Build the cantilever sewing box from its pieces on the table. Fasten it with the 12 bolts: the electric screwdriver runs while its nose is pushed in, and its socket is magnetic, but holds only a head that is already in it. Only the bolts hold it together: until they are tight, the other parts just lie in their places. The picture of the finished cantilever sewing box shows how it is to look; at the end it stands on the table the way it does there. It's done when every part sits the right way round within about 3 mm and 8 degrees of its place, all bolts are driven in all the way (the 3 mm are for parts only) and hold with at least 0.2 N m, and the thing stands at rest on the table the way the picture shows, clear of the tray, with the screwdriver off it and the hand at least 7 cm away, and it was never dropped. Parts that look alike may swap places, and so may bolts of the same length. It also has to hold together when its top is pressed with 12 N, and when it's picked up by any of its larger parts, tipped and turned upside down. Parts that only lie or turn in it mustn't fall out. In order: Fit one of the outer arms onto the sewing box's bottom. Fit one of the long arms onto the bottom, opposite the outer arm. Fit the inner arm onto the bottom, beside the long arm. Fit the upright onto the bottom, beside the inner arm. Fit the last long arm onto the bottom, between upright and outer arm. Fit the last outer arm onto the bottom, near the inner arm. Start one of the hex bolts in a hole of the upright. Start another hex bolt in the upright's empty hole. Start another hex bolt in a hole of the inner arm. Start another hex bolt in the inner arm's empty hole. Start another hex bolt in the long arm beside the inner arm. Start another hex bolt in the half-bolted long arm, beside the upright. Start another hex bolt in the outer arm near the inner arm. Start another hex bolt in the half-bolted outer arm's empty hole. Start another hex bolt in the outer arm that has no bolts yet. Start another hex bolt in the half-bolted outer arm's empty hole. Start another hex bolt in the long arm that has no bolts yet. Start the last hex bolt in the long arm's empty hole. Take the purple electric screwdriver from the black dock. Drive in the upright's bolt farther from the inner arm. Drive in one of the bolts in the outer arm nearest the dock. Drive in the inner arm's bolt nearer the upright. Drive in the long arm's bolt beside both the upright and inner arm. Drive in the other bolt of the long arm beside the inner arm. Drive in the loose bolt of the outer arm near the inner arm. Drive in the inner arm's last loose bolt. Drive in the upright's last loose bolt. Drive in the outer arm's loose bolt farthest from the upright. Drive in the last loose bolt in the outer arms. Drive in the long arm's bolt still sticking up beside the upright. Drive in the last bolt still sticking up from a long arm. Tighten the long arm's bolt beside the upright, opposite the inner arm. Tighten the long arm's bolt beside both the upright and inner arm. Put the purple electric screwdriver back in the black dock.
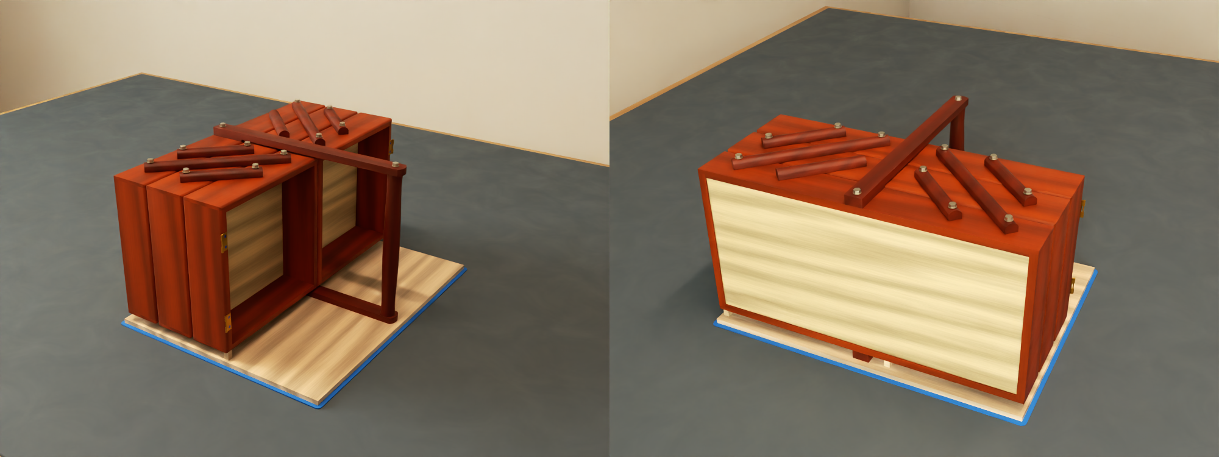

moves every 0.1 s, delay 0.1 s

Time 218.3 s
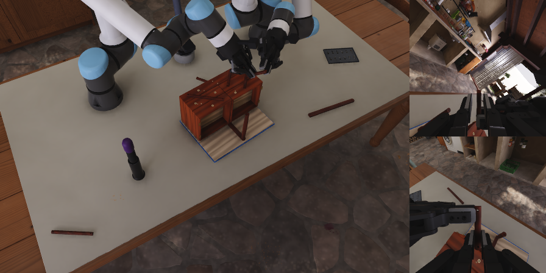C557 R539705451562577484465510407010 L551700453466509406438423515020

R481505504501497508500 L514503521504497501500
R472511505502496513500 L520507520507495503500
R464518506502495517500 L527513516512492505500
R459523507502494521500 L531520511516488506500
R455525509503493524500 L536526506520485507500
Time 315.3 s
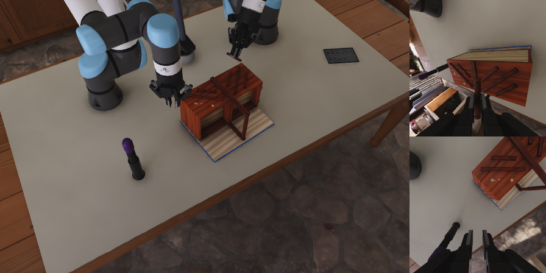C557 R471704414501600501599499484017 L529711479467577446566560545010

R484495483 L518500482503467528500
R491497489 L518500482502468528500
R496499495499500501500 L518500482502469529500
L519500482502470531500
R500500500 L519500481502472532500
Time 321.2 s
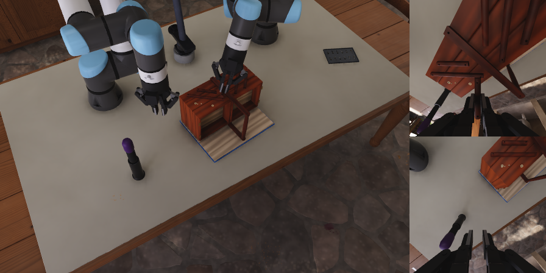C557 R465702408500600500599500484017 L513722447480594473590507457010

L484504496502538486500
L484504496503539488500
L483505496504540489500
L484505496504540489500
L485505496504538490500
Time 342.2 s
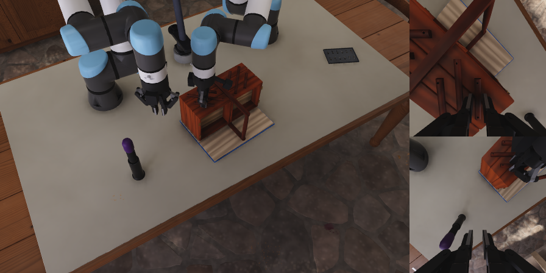C557 R465702408500600500599500484017 L499734443500600500483500401017

L500490500
L501485501500499500493
L505480504500495500500
L511479509500490500500
L520481515500482500500
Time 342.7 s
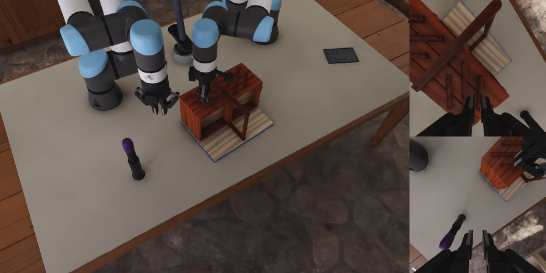C557 R465702408500600500599500484017 L501726445500600499491499400010

L528486520501474500500
L536491525501467500500
L540496530501463500500
L542499531500462500500
L543500531500461499500
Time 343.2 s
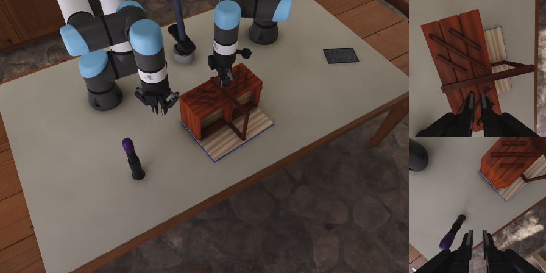C557 R465702408500600500599500484017 L523722461500600499556499417010

L544501532501461499500
L543501532501461500500
L543501532501461500500
L543501531501461499500
L543502532501461499500
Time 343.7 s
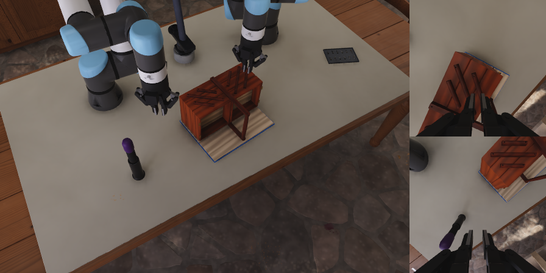C557 R465702408500600500599500484017 L544722476500600500595500469010

L543504532501461500500
L542507531501461500500
L541510530501462499500
L542513530501462499500
L542514530501462499500
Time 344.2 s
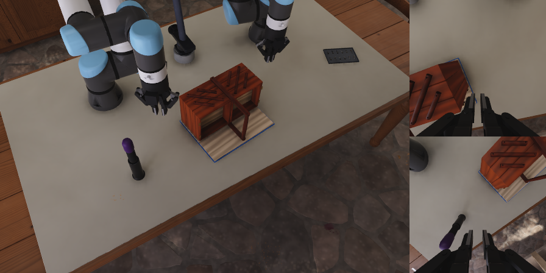C557 R465702408500600500599500484017 L569728495500600500588500547010

L542514530501462499500
L542514530501462499500
L543515531501462499500
L543515531501463499500
L542515530501463500500
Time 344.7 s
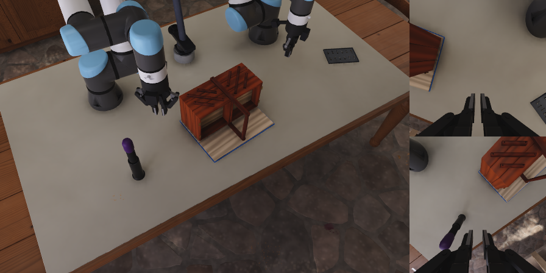C557 R465702408500600500599500484017 L591736512499600500536500593010

L541515530500463499500
L541515530501462499500
L542514530501462499500
L543515531501462499500
L543515531501462499500
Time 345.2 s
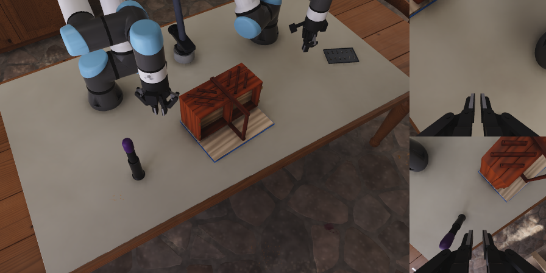C557 R465702408500600500599500484017 L613744528499600500467499594010

L543515531501462499500
L543515531500462499500
L543516532500462499500
L543515531501463499500
L542515530501463500500
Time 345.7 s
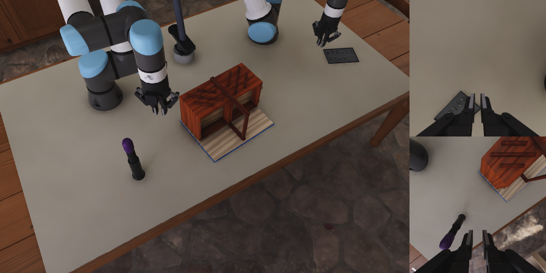C557 R465702408500600500599500484017 L634751543499600500417499555010

L541515530501463500500
L538516529501466499500
L533516525501470499500
L527516519501476499500
L519513513501484499500
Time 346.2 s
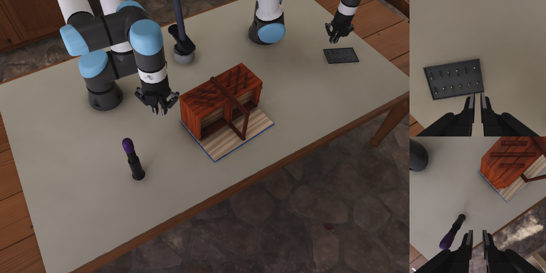C557 R465702408500600500599500484017 L652760557498600500400498499010

L511510507500492498500
L505506503500497498500
hold
L501501500
hold
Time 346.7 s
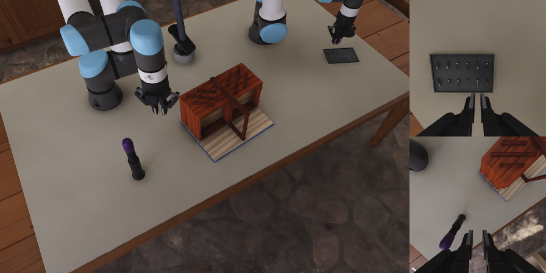C557 R465702408500600500599500484017 L655763559500600500400500492010

hold
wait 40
L500501500
L500503500
L500508500
L500515500
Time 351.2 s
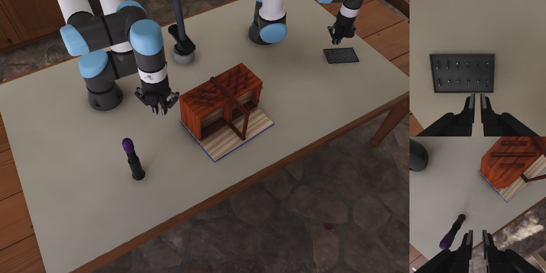C557 R465702408500600500599500484017 L655765559500600500400500492010

L499519500
L499519500
L500517500500500500500
L500513500
L500508500
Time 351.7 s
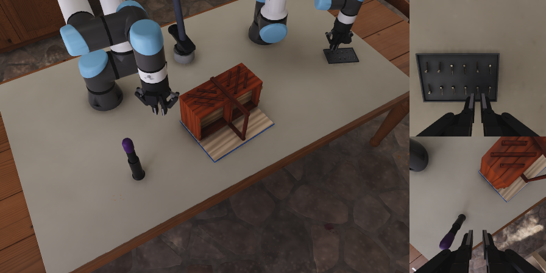C557 R465702408500600500599500484017 L655774559499600500400499492010

L500504500
L500503499
hold
hold
L500500501500500500497
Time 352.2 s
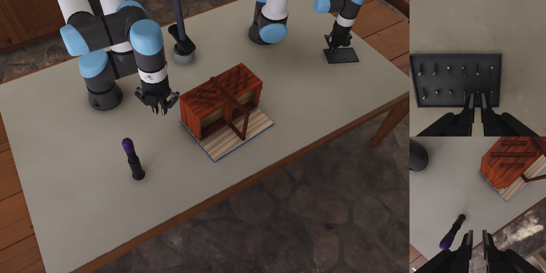C557 R465702408500600500599500484017 L655775558500600500400500492010

hold
L500500500
hold
hold
hold
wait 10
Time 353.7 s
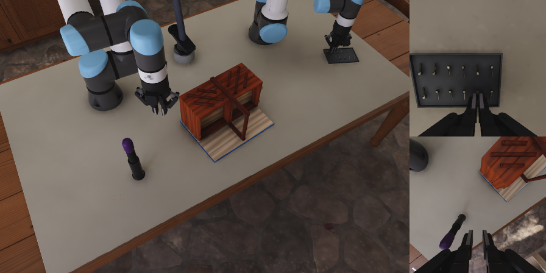C557 R465702408500600500599500484017 L655775558500600500400500492003

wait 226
R502500501500502500500 L500498500
R505501504500504500496 L500496500
R512501508500508500500 L499490499
R520501513500513500500 L498485498499500501500
R528502519501518500500 L494479493497502502500
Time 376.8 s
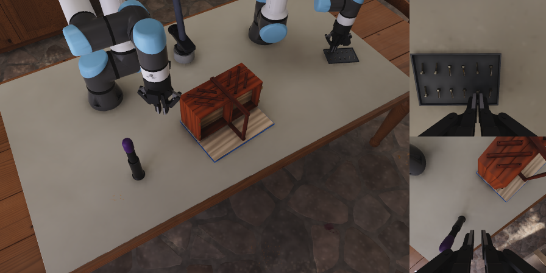C557 R470702411500600500596500472013 L654771558499600500400499492003

R535502524501523500500 L488477487494504503500
R539502527500526500500 L481476480491507505500
R541502527500527499500 L474478474487509507500
R542503528501528499500 L469480469484511509500
R543503529501528499500 L465481465483512510500
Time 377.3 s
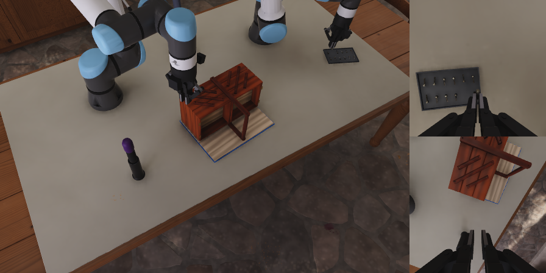C557 R491704425499600500572500431013 L643759546489598482401490507003

R542503529501528499500 L463481464482512510500
R542503529501528499500 L462481464481512510500
R542504529501528499500 L463481465481512511500
R543503529501528499500 L463480465481513511500
R542502529501528499500 L464480465482513510500
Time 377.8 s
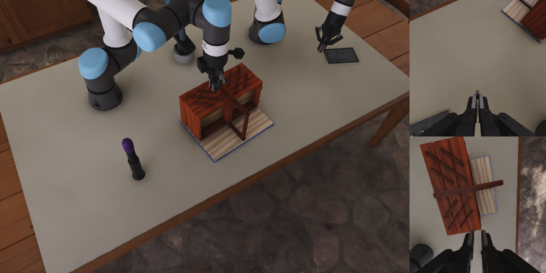C557 R511705439499600500533500405013 L625750529468586460407480530003

R543502530501529499500 L463480463482513511500
R542502529501528499500 L463480463481512511500
R542503528501528500500 L463479464481512511500
R542503528501528500500 L464479465481512511500
R543504529501528499500 L463480464481512511500
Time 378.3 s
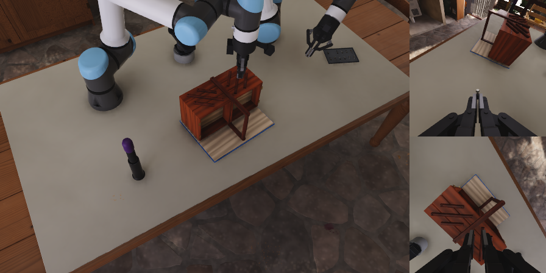C557 R534706455499600500480500402013 L605739510444563446421479558003

R543503529500528499500 L463480465481512510500
R543503529500529499500 L463480465481513510500
R543503529501528499500 L464480466481512511500
R541503528501527499500 L465481467482511511500
R538505525501525499500 L468483470483510509500
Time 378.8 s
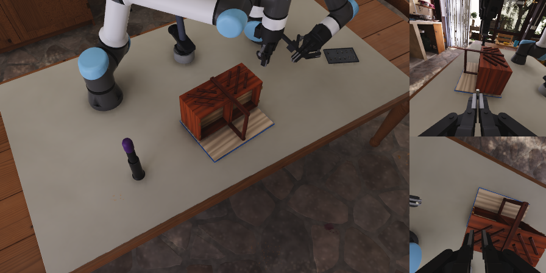C557 R560708472499600499430499429013 L583727490421530446442490581003

R532507521501522499500 L473486475486509508500
R524508516501516500500 L481490482490506507500
R516508511500510500500 L489495488493504505500
R508507505500506499500 L495498494
R503506502 L498499498498501501500
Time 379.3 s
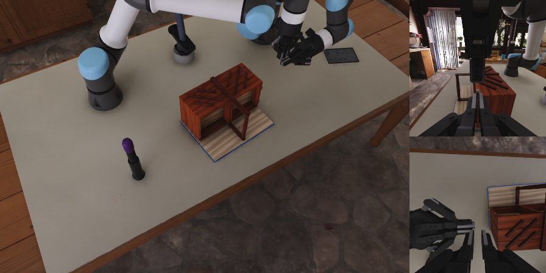C557 R571712480499600499414499450013 L574722481414514452451499587003

R501503500
hold
hold
hold
hold
hold
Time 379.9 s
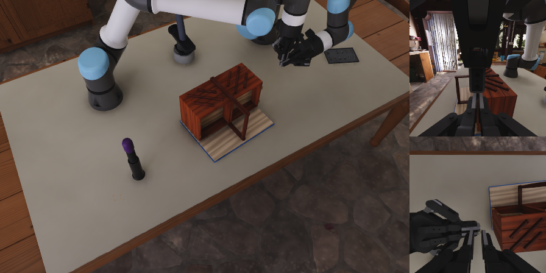C557 R572713480500600500413500450013 L573722481413514452451500587003

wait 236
R499501500
R499503500
R498505500
R498506499
R499504499
R500503500
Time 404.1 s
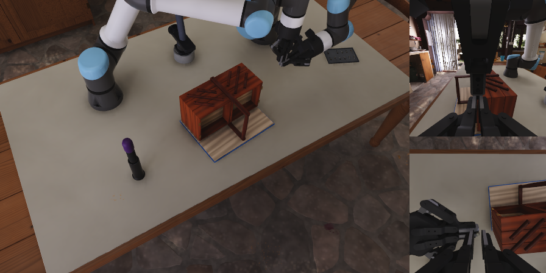C557 R571715479500600500413500451013 L573722481413514452451500587003

hold
R500501500
R500501500
R500501500500500500487
hold
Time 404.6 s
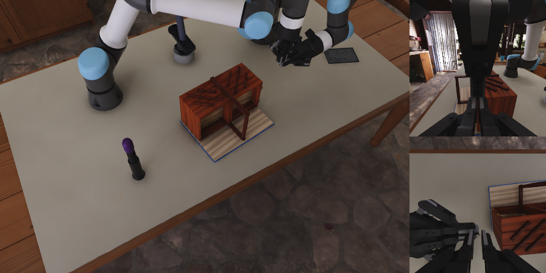C557 R571716480500600500413500450010 L573722481413514452451500587003

hold
hold
hold
hold
hold
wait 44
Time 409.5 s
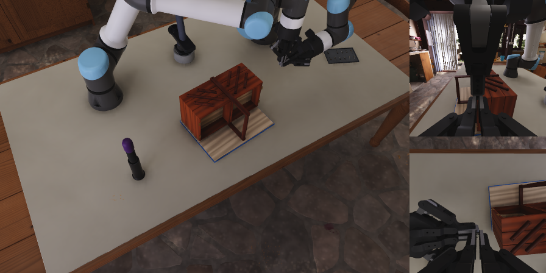C557 R571716480500600500413500450005 L573722481413514452451500587003

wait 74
L500500500500500501508
hold
hold
R499499500 L502500501
R498499499 L504499502
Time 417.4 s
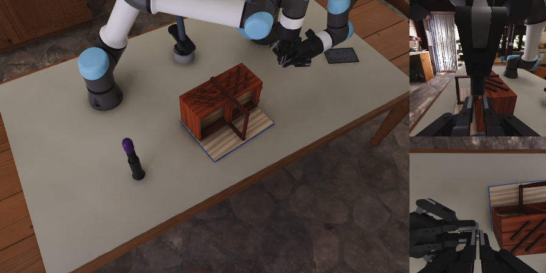C557 R570716480500600500413500450005 L574722481413513452451499587014

R496499496 L508499505500500499500
R493500491 L513499508501499499496
R488501484 L520501512503498498500
R483502476 L527504517506496497500
R478503469 L531508522509494495500
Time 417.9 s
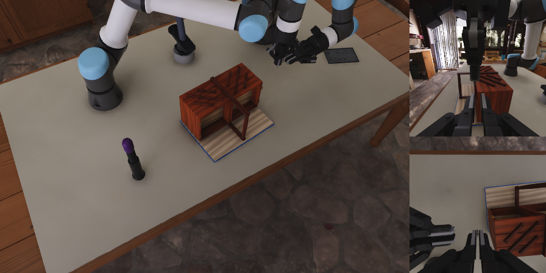C557 R565716473500600500413500450005 L583723487416518449448497585010

R474505463 L534512526513491493500
R473505460 L536515527516489492500
R473506458 L537518529518488491500
R473506458 L538519530520488489500
R473506459 L538519530520487489500
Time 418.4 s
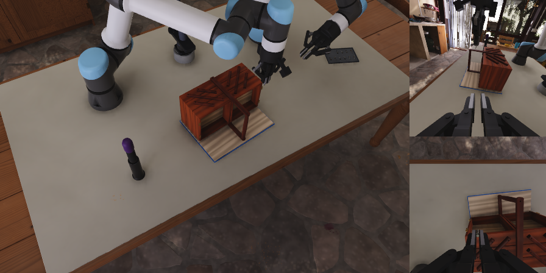C557 R549720449500600500413501450005 L605732503433548443429482568010

R474506460 L538519530520487489500
R476508462 L538520530520487489500
R480508468 L539520531521487489500
R486510476 L539519531520487489500
R491510485 L540518531520487489500
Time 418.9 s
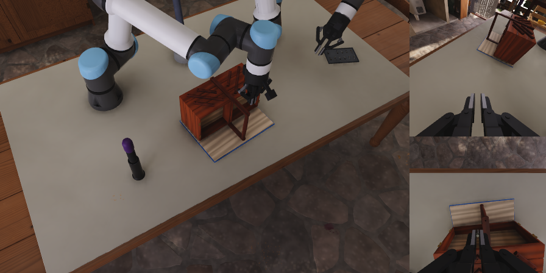C557 R539724433500600501413500450005 L623741518455574450413477544010

R495510492 L538519530520487489500
R498507497 L538519530520487489500
R499505499 L539519531521486488500
R500502500 L539518531521486488500
L539519532520487489500
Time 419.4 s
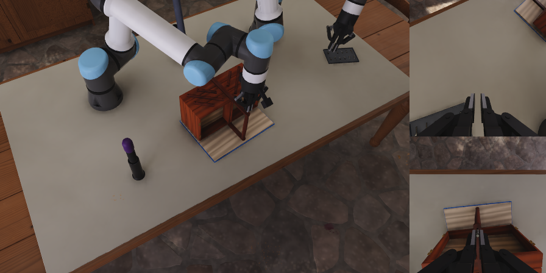C557 R538727431500600500413500450005 L644752535481595474402484513010

L536518530518488490500
L532518526517489490500
L526517520514491492500
L519515514510494494500
L511511508506497496500
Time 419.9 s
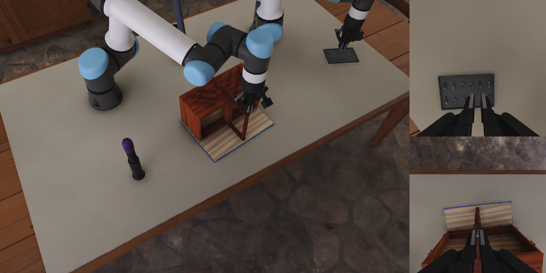C557 R538727431500600500413500450005 L660761548497600498400497493010

L505508504503498497500
L502505501
hold
hold
hold
hold
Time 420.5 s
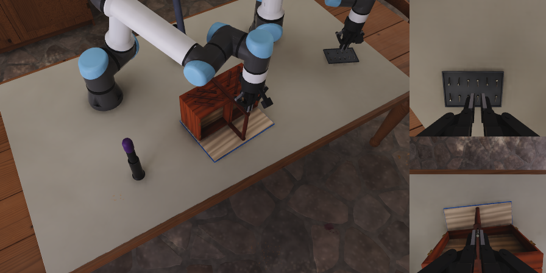C557 R538727431500600500413500450005 L661763549500600500400500491010

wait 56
L500501500
R501501500 L500504500
R500502500 L500510500
R500503501 L500516500
R500502500 L500519500
R500502500 L499519500
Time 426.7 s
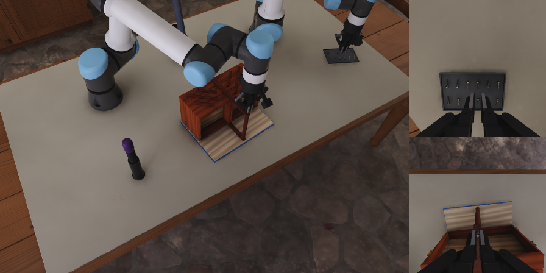C557 R538728431500600500413500450005 L662768549500600500400500491010

R500502500 L500516500
L500511500
R500501500 L500508500
R499501500 L500505500
R499502500 L500503500
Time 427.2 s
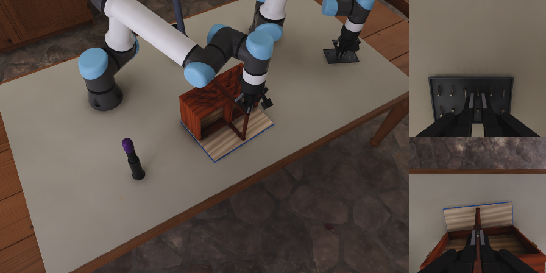C557 R538729431500600500413500450005 L661775549500600500400500491010

hold
R500501500
L500500500500501500497
hold
R500501500
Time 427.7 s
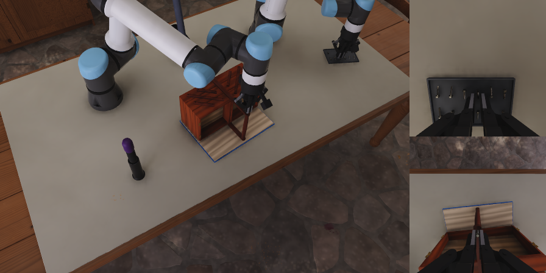C557 R538729431500600500413500450005 L661775549500600500400500492003

hold
hold
hold
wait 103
R500500500500497500500
R500501500500488500500
